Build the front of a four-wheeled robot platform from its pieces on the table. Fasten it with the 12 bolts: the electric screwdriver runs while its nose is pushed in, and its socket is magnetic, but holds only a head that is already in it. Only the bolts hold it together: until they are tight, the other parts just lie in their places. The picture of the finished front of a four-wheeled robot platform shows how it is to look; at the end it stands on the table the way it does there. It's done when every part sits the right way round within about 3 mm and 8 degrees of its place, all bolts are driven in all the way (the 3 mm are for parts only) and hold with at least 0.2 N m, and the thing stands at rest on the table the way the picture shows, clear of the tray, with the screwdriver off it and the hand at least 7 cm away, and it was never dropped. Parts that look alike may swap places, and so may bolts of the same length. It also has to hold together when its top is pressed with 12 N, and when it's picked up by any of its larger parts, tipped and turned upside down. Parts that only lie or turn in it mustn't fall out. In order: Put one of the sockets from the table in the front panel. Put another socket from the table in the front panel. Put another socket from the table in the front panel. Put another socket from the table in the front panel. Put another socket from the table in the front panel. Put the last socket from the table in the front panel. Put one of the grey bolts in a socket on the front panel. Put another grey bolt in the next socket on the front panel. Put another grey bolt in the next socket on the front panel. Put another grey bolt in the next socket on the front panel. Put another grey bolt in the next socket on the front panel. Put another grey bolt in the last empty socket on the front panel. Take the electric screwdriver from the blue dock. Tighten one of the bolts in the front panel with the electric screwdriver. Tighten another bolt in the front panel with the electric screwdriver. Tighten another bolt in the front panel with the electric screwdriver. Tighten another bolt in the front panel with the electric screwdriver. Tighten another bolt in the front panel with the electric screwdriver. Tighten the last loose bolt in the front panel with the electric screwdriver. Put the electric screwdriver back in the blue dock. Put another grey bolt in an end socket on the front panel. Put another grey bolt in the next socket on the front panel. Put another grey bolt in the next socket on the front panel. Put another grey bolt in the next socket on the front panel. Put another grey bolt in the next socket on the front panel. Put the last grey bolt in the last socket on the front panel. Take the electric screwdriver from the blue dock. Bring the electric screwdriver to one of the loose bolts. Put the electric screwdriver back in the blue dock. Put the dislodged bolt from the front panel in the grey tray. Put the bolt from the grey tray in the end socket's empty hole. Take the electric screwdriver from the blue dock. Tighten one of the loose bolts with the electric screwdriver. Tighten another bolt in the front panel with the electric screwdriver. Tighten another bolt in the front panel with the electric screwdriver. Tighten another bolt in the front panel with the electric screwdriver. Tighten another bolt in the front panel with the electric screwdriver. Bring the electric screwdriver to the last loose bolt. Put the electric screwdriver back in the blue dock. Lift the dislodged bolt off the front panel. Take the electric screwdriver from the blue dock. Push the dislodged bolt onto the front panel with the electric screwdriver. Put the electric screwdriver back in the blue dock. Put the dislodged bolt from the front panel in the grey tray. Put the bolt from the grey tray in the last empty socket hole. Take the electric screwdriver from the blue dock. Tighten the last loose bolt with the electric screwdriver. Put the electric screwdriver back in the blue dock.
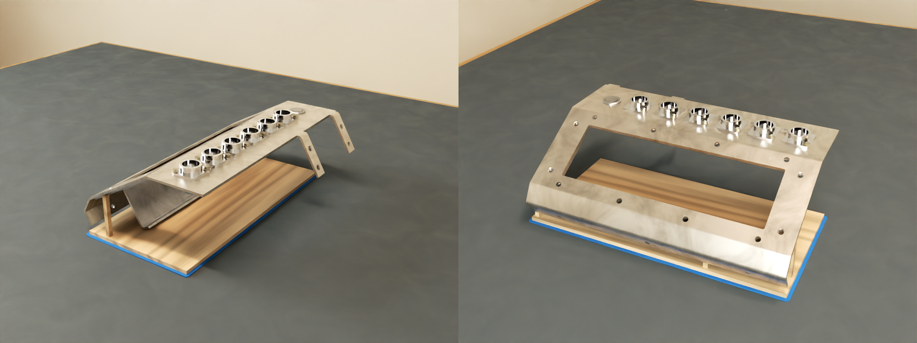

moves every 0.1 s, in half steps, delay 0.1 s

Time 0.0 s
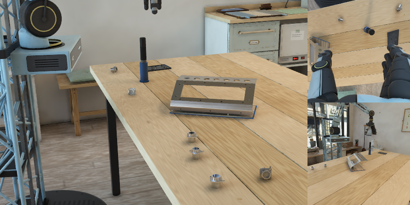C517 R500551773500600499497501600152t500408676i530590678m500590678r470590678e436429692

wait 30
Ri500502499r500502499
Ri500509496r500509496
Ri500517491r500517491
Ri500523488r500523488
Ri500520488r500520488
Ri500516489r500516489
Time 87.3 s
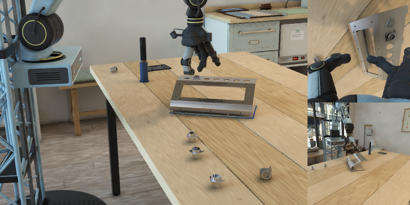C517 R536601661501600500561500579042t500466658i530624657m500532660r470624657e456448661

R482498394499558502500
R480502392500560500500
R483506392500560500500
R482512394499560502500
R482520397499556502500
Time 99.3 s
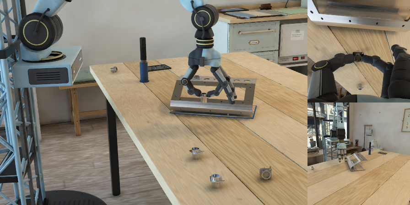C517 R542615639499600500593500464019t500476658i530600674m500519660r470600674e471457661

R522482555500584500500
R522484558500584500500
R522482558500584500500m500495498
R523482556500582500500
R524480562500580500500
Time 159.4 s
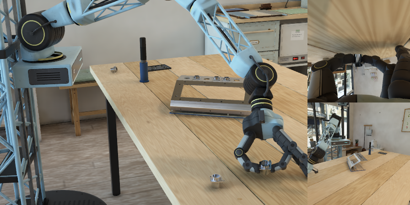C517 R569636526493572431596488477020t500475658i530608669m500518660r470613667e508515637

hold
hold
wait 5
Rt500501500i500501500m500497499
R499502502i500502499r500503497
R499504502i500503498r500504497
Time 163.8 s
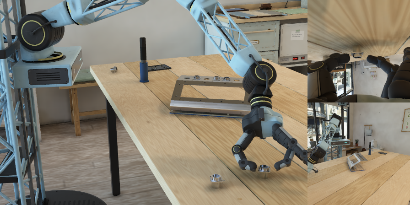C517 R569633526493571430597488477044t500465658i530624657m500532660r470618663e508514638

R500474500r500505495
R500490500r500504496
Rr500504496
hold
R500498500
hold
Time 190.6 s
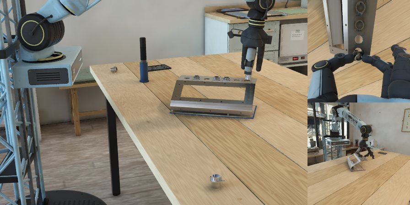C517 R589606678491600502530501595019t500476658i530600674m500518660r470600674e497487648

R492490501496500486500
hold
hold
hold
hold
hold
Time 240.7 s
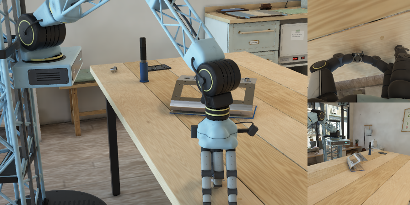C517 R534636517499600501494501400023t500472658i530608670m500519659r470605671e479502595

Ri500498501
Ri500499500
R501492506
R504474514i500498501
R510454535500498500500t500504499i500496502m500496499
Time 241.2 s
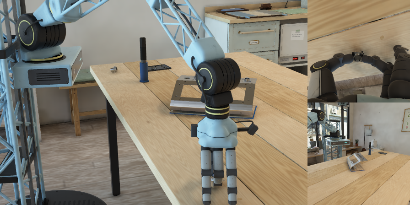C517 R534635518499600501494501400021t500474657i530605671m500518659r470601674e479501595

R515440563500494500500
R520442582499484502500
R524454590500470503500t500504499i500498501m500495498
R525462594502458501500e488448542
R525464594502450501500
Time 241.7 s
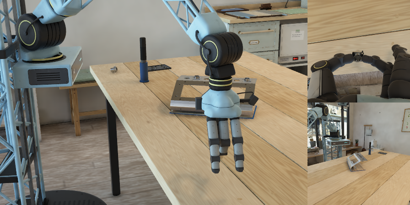C517 R539622537499600500511500401020t500475658i530601673m500518660r470600674e478487607

R526462597502444501500
R529466600502438501500
R526468600502434501500
R526470603502432501500
R529472602502430501500
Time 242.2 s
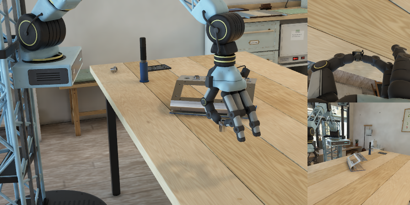C517 R546613563499600500563500422020t500475658i530600674m500518660r470600674e474474618

R532474599502426501500
R533478601500424500500
R531482604500424500500
R529482602502424501500
R530482601502424501500
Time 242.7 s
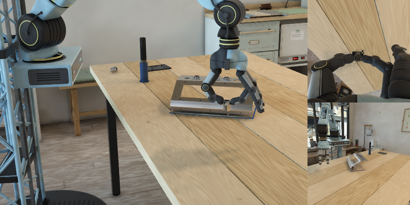C517 R554607591499600499598501482020t500475658i530600674m500518660r470600674e471467627

R532482599502424501500
R527482601502424501500
R523482600503426500500
R522484602501430498500
R523486600500434500500e504498511
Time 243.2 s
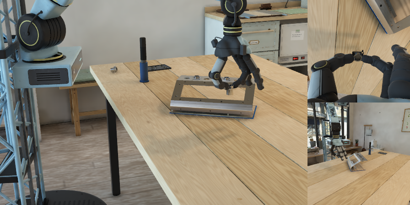C517 R561602618499600499586501551020t500475658i530600674m500518660r470600674e470464632

R526492600500438500500
R527496598502442501500
R526498600502446501500
R527496601501454498500
R529496600501462498500
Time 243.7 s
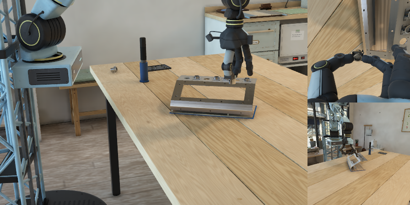C517 R568601645500600499546501589020t500475658i530600674m500518660r470600674e473465636

R529498600500474500500
R532500602500488500500
R530504598
R527512596
R521522575
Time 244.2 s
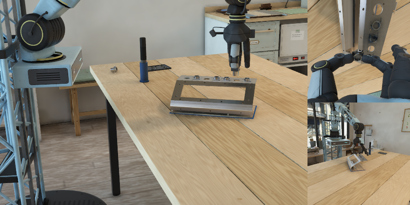C517 R576601672500600499531501595020t500475658i530600674m500518660r470600674e481469647

R514524546
R505520519
hold
hold
hold
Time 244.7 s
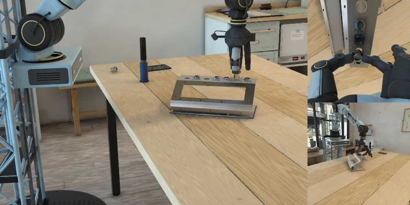C517 R579606681500600499531501595020t500475658i530600674m500518660r470600674e486473652

hold
hold
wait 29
R502502501502500507500
R502506501506500515500
R506508499506500518500
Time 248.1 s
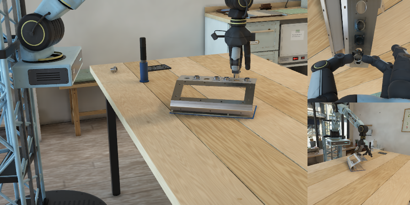C517 R578606681498600499531501595020t500475658i530600674m500518660r470600674e487474652

R506508499507500519500
R506508499508500525500
R510508498510502532500
R508508499509500526500
R504508501504500514500
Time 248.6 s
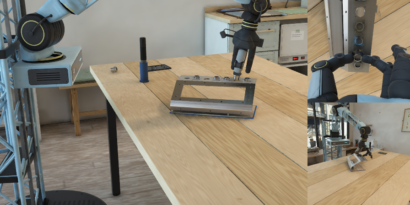C517 R580608681477597506531501595019t500475658i530600674m500518660r470600674e497487649

R500504500502500504500
R502502501
R504502498
R504502498
R500502500496500492500
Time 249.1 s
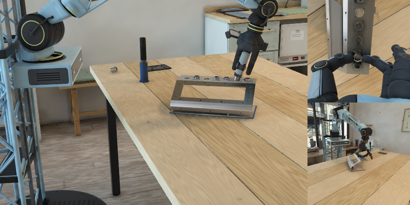C517 R580609681471595509531501595019t500475658i530600674m500518660r470600674e500492648

R496500502494500482500
R493498502492500475500
R493500502491500474500
R492500504492500472500
R493500505492500472500
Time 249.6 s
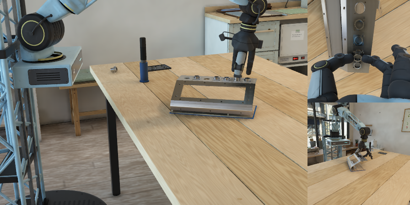C517 R580610681486599503531501595019t500475658i530600674m500518660r470600674e494482650

R495502503493500481500
R499502502496500492500
R500506500
R498508499
R498510499
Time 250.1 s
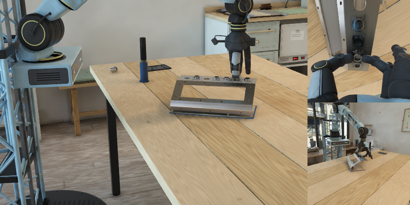C517 R579611682500600499531501595019t500475658i530600674m500518660r470600674e488475653

R498510499
R498508499
R498508499
R500506500
R500504500
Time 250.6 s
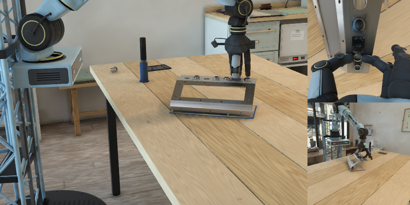C517 R579613682500600499531501595019t500475658i530600674m500518660r470600674e489476653

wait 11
Rt500502499m500496498
Rt500501499m500498499
Rt500499500m500501500
hold
Rt500498500m500502500
Rm500502500
Rt500496500m500504500
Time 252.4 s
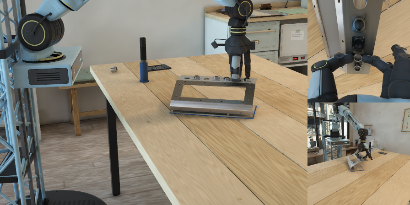C517 R579614682500600499531501595021t500474658i530600674m500519660r470600674e490477653

Rt500493500i500507496m500509500r500507496
Rt500491501i500515491m500513500r500515490
Rt500495500i500516490m500509500r500516490
Rt500499500i500516489m500504500r500516489
Rt500496502i500511491m500498499r500511491
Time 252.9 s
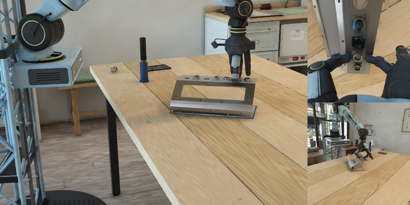C517 R579614682500600499531501595040t500467658i530613667m500530660r470613667e490476653

Rt500498501i500502498m500494498r500503497
Rt500501500i500504496m500499500r500505496
Rt500503499m500502501r500503497
Rm500503501r500503497
Rt500501499m500503500r500505496
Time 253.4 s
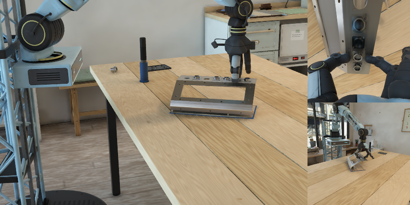C517 R579614682500600499531501595039t500466658i530623658m500528660r470620661e489477653

R500494500t500499500r500508493
R500486500m500502500
R500480500r500505496e492492494
R500480500r500501499
R498482499
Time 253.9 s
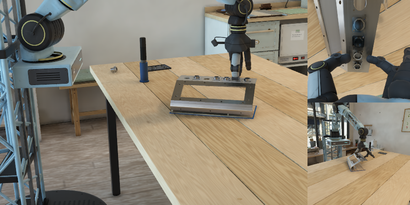C517 R579611682500600499531501595041t500467658i530624657m500531660r470625656e489475652

R499484502
R499490502
hold
hold
hold
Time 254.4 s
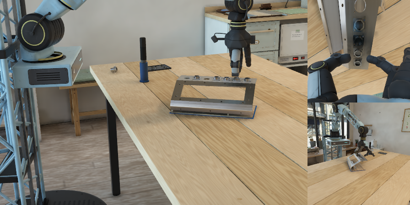C517 R579608682500600499531501595041t500467658i530624657m500531660r470625657e487474652

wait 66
R500498500
R500482500
R500460500
R501430498
R503404497
R500392500
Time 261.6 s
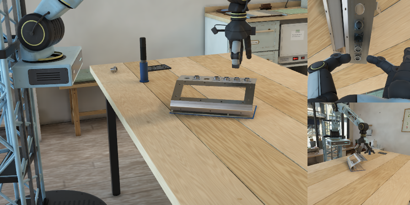C517 R579597682500600499531501595041t500467658i530624657m500531660r470625657e484471652

R495392506
R481404523
R464420546500498500500
R449448564
R438476574499498502500
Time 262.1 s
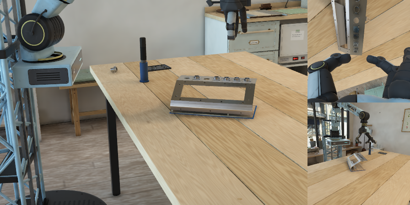C517 R574572688501600499530500595041t500467658i530624657m500531660r470625657e472459655

R433494580
R435498581500498503500
R435498581502498501500e474482522
R436502582502498501500
R435500584
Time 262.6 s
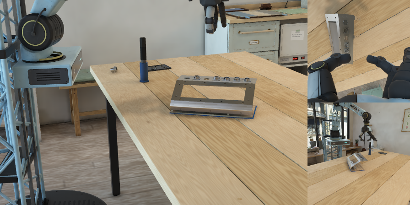C517 R556571710501600499529501596041t500467658i530624657m500531660r470625657e462452663

R434500588500496500500
R434500585500496500500
R435500584
R436500582502498501500
R436498582502496501500
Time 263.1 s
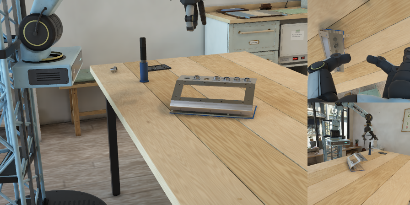C517 R538571733501600499527501596041t500467658i530624657m500531660r470625657e455448672

R434498583
R432502581500496500500
R433502580
R435502581502496501500
R435502581
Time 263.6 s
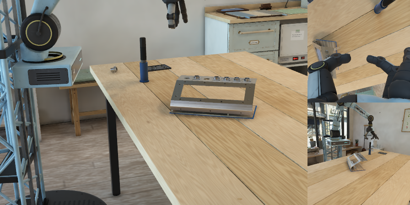C517 R520571755501600498524501597041t500467658i530624657m500531660r470625657e451446680

R434502585502498501500
R435498587500496500500
R437498585
R437498585502498501500
R436498582502496501500
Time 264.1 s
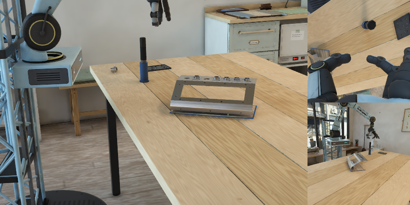C517 R502571777501600498521501598041t500467658i530624657m500531660r470625657e449446690

R436498582
R436500580
R435498581500496500500e505514541
R433498580
R432498581
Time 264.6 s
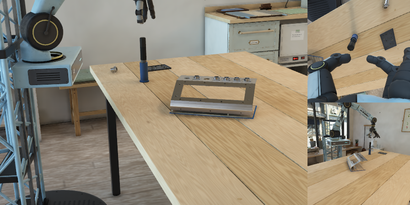C517 R485571800501600498518502598041t500467658i530624657m500531660r470625657e449449702

R432498581503498500500
R435498581503496500500
R438500581
R436502582
R436506582500498500500
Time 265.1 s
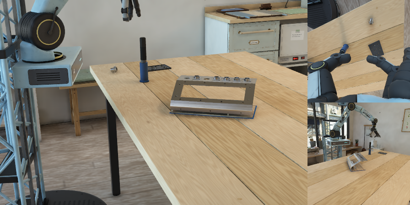C517 R467570822501600499517501599041t500467658i530624657m500531660r470625657e448454716

R440522578
R444542573502498501500
R457568555503498500500
R472590537
R486604517
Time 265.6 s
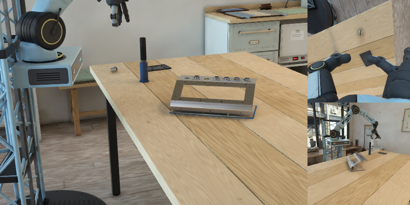C517 R453582840501600498515502599041t500467658i530624657m500531660r470625657e447464734

R497608503
R503608497e527542530
R503604497
R500602497
R497596497
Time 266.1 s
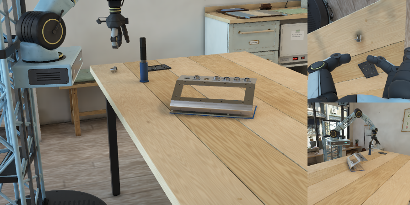C517 R452611842501600498515501599041t500467658i530624657m500531660r470625657e452476745

R500576497
R501552498
R500524497
R500508497
hold
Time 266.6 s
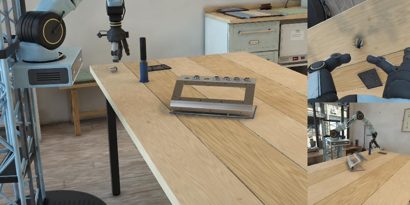C517 R451626841501600499515501599041t500467658i530624657m500531660r470625657e454484752

hold
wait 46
R498500499t500502500m500499500
R492504501504500508500r500499501
R485512503507502519500t500503499i500496504m500497499r500496504
R479524503512504536500i500494505m500497499r500494505e560532478
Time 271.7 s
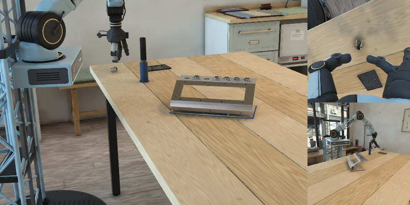C517 R450626842497600501515500599040t500468658i530624657m500531660r470625657e455484751

R472532505517506548500t500502499i500493506r500493506e574542474
R478536505513506540500t500499500i500503497m500500501r500504496
R485536506509504523500t500499501r500505496
R489536504r500505496
R494530501r500505496
